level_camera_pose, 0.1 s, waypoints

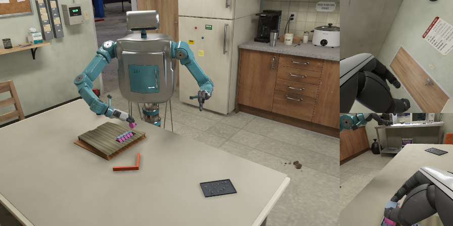R -252 778 1547, 44 71 56, 79 -1 -61, 4, tips 16 33 124, 16 60 125, 7 45 63. L 149 638 1421, -15 47 -87, 8 88 46, 14, tips 15 -26 124, 15 -68 125, 6 -44 74. Base. Camera 899, -1 43 90, 100 3 0
R437695637544571556579499439004t500500500i500500500m500500500 L537660605485547413508588546014t500500500i500500500m500500500 B500500500

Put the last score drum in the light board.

R436699637543571556579500439000t501508498i501493498 Li500501500
